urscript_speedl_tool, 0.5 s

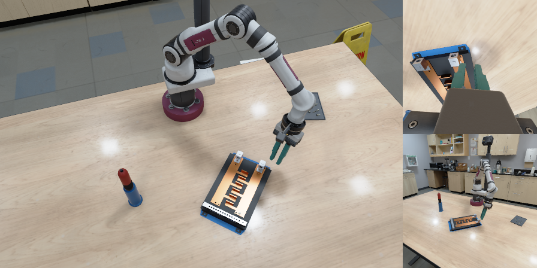R 233 887 535, -18 96 -20, 73 -1 -68, 15. Camera 972, -2 81 59, 100 2 0

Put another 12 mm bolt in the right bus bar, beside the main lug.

speedl(in_tool([0.207, -0.027, -0.073, -0.04, 0.70, 0.00]), a=5)
rq_move(207)
